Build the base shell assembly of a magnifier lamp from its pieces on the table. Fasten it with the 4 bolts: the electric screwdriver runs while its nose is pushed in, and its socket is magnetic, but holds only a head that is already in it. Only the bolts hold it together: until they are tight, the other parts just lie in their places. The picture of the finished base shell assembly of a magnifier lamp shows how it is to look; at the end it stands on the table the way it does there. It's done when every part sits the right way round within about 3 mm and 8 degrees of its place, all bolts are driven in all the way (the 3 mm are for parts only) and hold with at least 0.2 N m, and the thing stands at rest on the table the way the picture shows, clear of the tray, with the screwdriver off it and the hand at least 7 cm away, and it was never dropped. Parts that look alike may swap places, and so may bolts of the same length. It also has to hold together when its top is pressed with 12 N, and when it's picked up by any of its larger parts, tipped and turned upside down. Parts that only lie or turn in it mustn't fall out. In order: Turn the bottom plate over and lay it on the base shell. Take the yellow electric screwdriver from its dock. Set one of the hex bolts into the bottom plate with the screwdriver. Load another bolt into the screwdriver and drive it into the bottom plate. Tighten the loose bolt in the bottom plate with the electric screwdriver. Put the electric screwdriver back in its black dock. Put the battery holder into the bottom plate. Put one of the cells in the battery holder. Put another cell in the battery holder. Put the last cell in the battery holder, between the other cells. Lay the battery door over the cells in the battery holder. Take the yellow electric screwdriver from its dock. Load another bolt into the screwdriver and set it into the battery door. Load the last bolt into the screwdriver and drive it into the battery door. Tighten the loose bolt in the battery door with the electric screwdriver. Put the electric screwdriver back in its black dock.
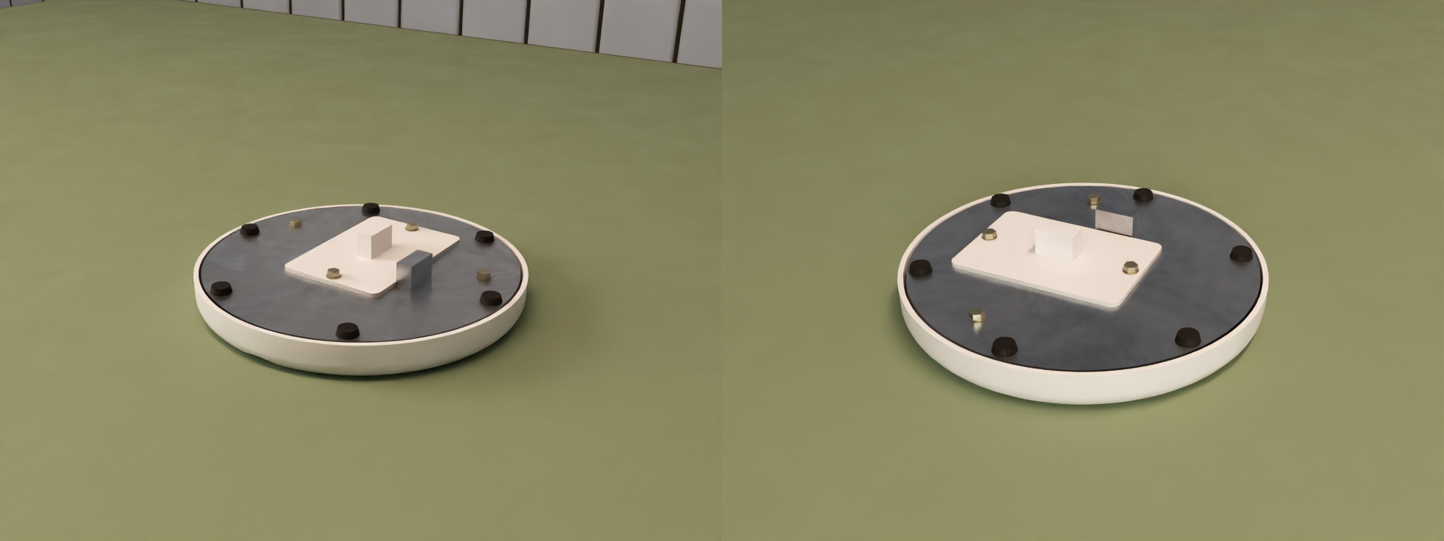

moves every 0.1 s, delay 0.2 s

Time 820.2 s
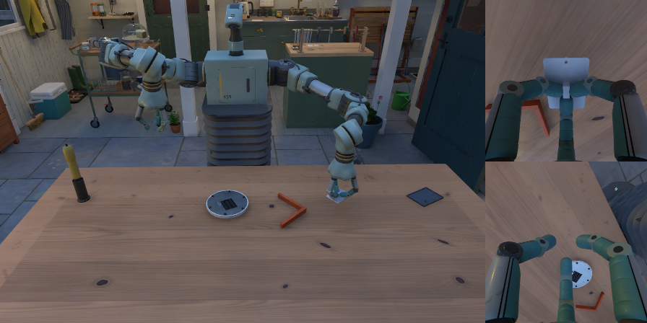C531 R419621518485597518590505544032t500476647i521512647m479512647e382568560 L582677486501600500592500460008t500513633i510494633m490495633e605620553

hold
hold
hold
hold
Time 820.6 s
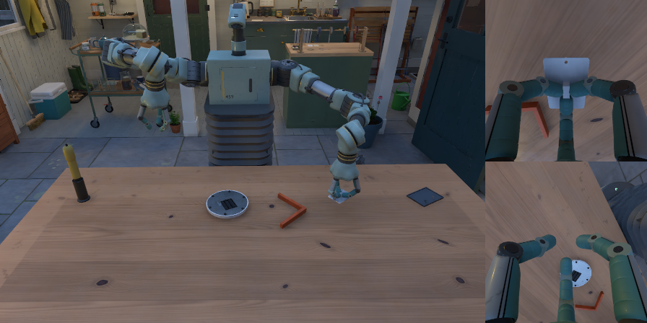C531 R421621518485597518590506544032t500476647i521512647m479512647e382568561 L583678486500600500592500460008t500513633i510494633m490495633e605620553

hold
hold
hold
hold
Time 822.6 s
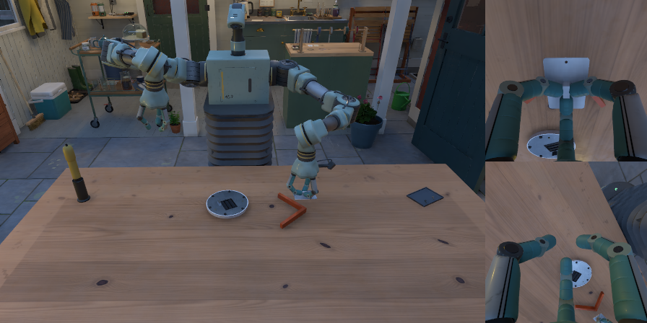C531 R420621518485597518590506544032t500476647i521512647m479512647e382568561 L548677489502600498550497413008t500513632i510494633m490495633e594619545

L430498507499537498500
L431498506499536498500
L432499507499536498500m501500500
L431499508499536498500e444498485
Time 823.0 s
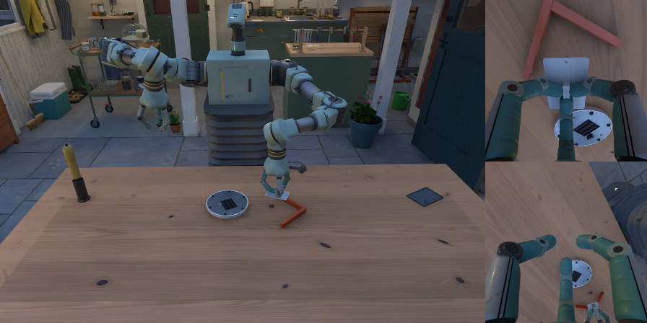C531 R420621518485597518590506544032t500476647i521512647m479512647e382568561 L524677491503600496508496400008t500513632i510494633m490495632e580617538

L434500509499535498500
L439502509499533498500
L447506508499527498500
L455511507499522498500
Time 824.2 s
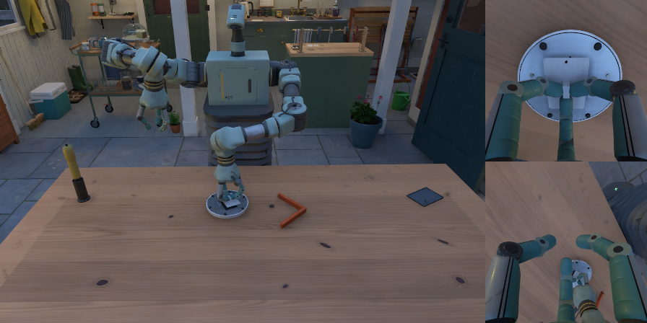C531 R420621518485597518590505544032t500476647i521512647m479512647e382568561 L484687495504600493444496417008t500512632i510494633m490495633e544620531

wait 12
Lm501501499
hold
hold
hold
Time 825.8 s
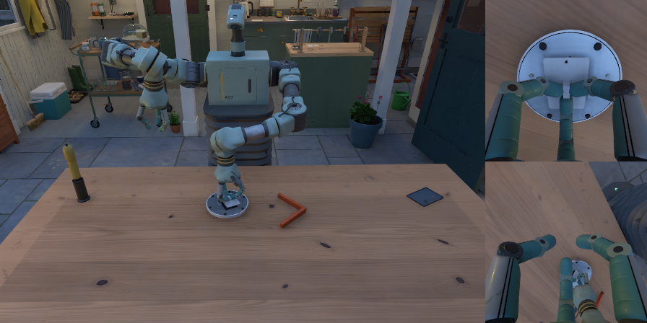C531 R420621518485597518590505544032t500476647i521512647m479512647e382569561 L484687495504600493444496417008t500513632i510494633m490495632e544620531

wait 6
L501499501
L500502501500501500500
L500504501
L499507501
L499507500500501500500
L499506500
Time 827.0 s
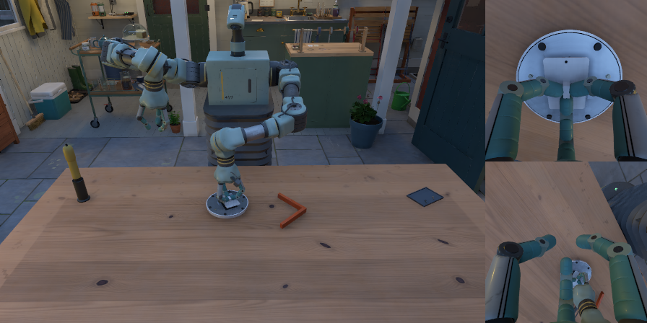C531 R420621518485597518590505544032t500476647i521512647m479512647e382569561 L483688495504600493444496417008t500513632i510494633m490495632e544621532

L498504499
hold
L499501500499500500500
hold
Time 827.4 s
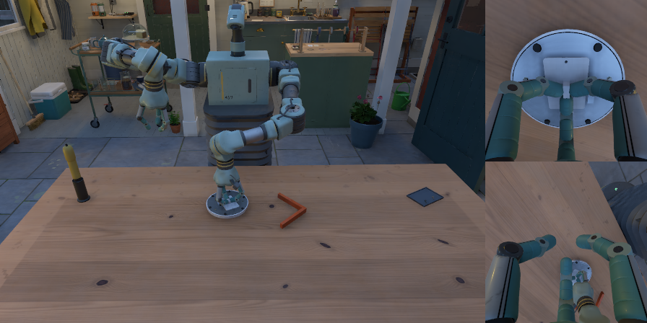C531 R420621518485597518590505544032t500476647i521512647m479512647e382569561 L483690495504600493443496418008t500513632i510494633m490495632e543622532

L500500501
hold
Li497503498
Lt500499500i499501500
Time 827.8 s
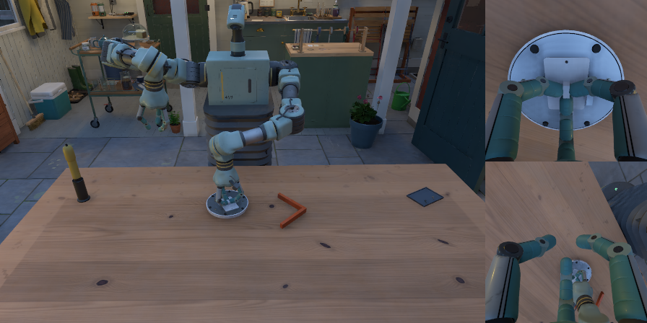C531 R420621518485597518590505544032t500476647i521512647m479512647e382569561 L482691495504600492443496418008t500513632i510494633m490495632e542622532

Lt500501500i501500500m499499500
Lt500503500i502499500m497499500
Lt500504500i503498500m496498500
Lt500506500i506497499m494497500
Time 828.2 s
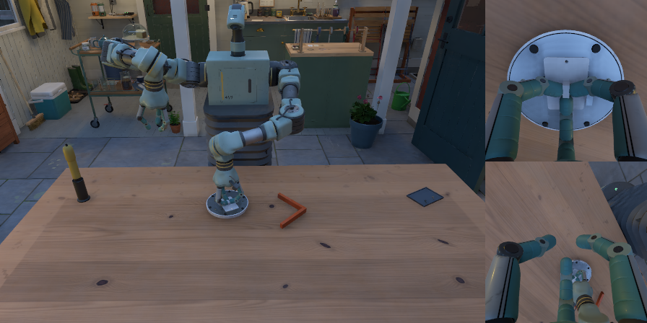C531 R420621518485597518590505544032t500476647i521512647m479512647e382569561 L482691495504600492443496418008t500513633i511494633m490495632e542623532

Lt500505500i506497499m495497500
Lm496497501
Li502499500
hold
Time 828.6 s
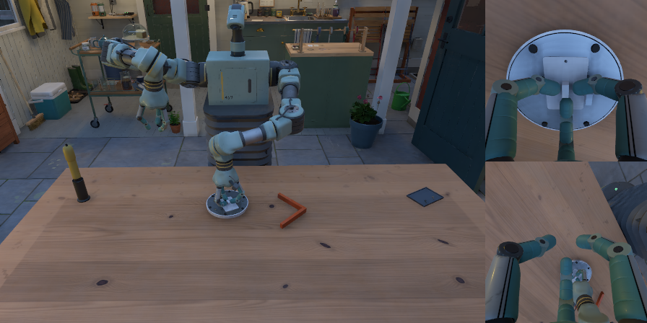C531 R420621518485597518590505544032t500476647i521512647m479512647e382569561 L482691495504600492443496418020t500519633i516491632m485492632e542623532

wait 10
L501497501
L501495501
L501491501
L501485501
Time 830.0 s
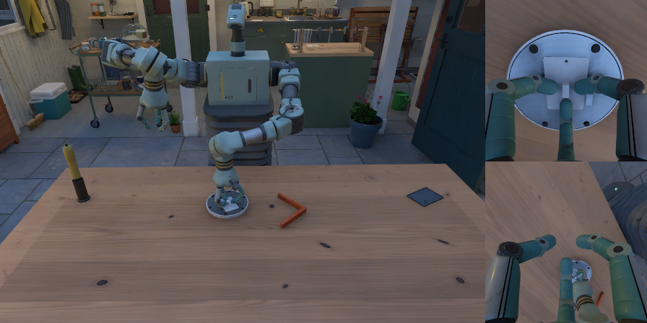C531 R420621518485597518590505544032t500476647i521512647m479512647e382569561 L482691495504600492443496418024t500520632i517490632m483490633e542622532

L501481501
L501479502
L501482502
L501485502
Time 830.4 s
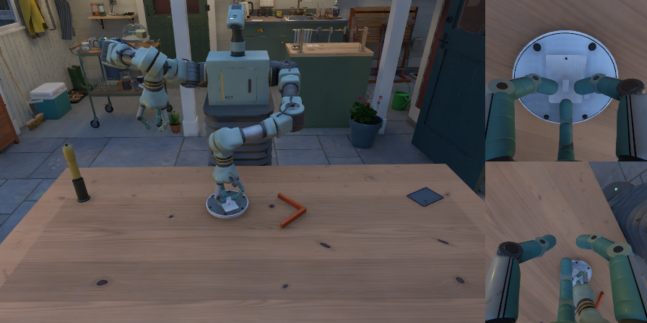C531 R420621518485597518590505544032t500476647i521512647m479512647e382569561 L482686495504600492443495418024t500520632i517490632m483490633e543620531

hold
L501495501
hold
L501498501
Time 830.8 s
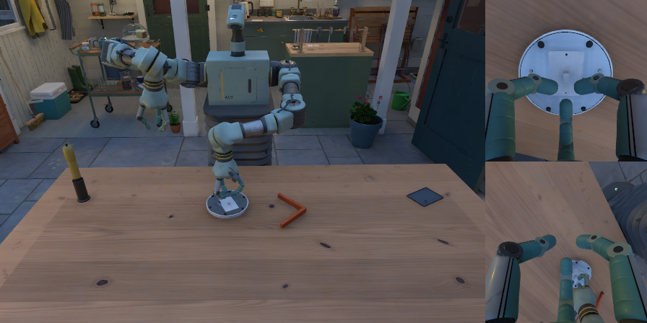C531 R420621518485597518590505544032t500476647i521512647m479512647e382569561 L482682495504600492443496418024t500520632i517490632m483490633e543617531

hold
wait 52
R497499501500497499500 L501496501
R492499501500492498500t500499500i501501500m499500500 L501493501
R481499499501483496500t500498500i502501500 L504484501
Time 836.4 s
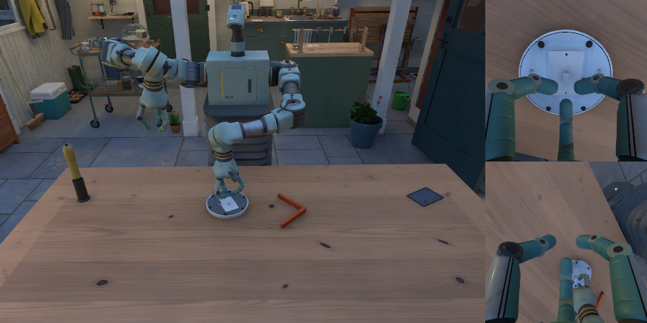C531 R420621518485597518590505544032t500476647i521512647m479512647e382569561 L482682495504600492443496418024t500520632i517490632m483490633e543617531

R469499498502472494500t500499500i501500500 L507475502
R456500496502461491500t500497500i503501500m497502500 L514466504e514482499
R446500495502451490500t500499500i501500500m499501500 L521460507
R439500494502445489500t500495500i504502500m496502500 L531459510
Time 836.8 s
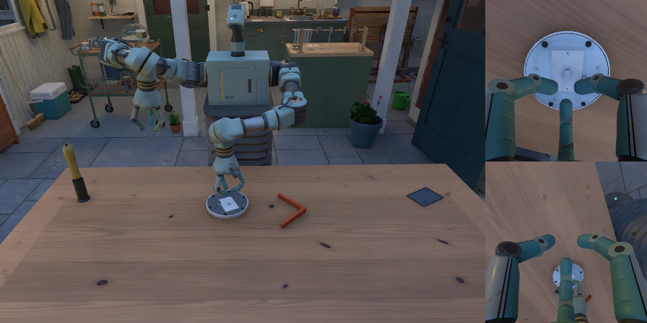C531 R415622518486598517582502558035t500475647i522513647m478512647e379568563 L483678495504600492443495418024t500520632i517490632m483490633e544614531

R435501495502441489500t500499500i501501500m499500500 L541463514
R433500496502440490500t500495500i505503500m496503500 L552472517
R433500497501440490500t500499500i501501500m499501500 L559481518
R434500497500440492500t500495500i505503500m495503500 L566490520
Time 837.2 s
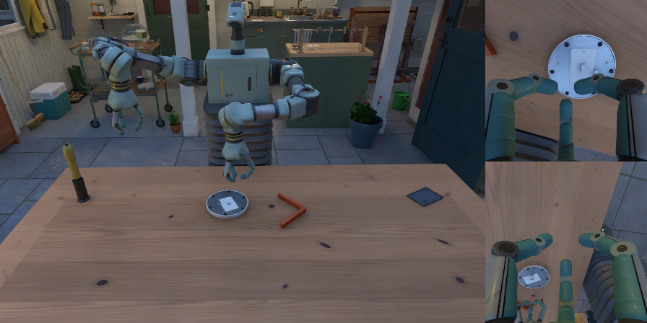C531 R392622515491599512527491596041t500471647i524514647m475514647e371568572 L493664498504600492443495418024t500520632i517490632m483490633e554606531

R436500497499441492500t500499500i501501500m499500500 L569496522e565501519
R437499497498442493500t500495500i505503500m495503500e494507508 L570499523
R438499496498443494500 L567500522
R439503496497446495500t500494500i505503500m495503500e501515496 L567502520
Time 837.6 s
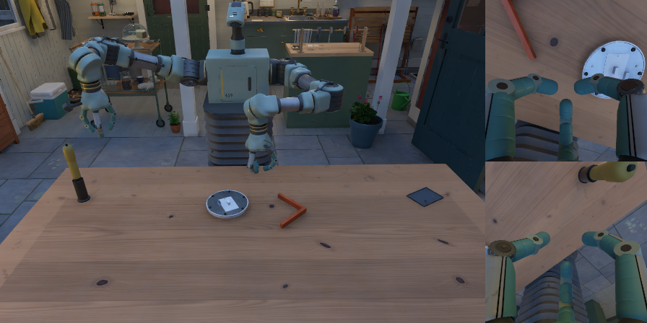C531 R370623513495600507460492591049t500467647i528516647m472516647e365570579 L515661504503600491443495418024t500520632i517490632m483490633e575603535

R441504496497448496500e501518490 L568500519
R448507497497456497500 L570498519
R457510498498465498500e501521484 L569499522
R469511499498477499500 L564499523
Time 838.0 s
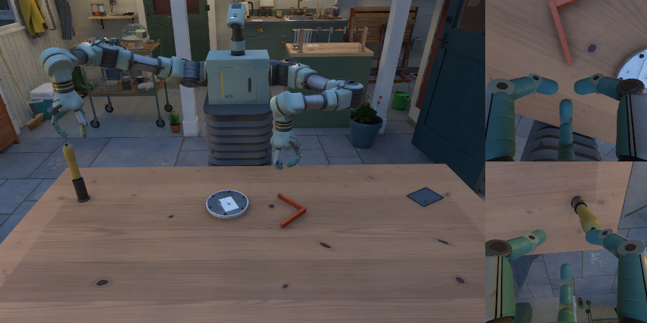C531 R349624511499600502414498551060t500461647i533519647m467519647e364573580 L537662511503600492443495418024t500520632i517490632m483490633e596605545

R481511500499487500500 L557499521
R490508501 L546499516
L533498510
L520498506
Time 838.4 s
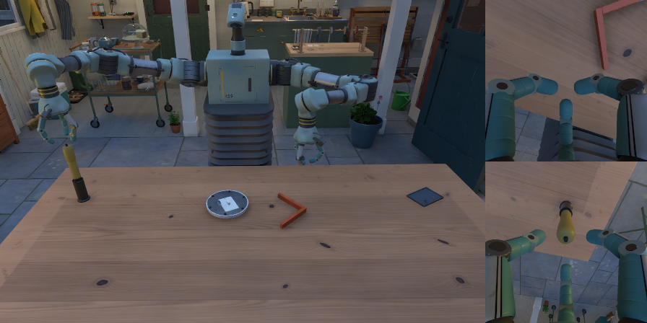C531 R339628510500600500404500527061t500461647i533519647m467519647e364579576 L558662518503600492443495418024t500520632i517490632m483490633e614604560

L510498503
hold
hold
hold
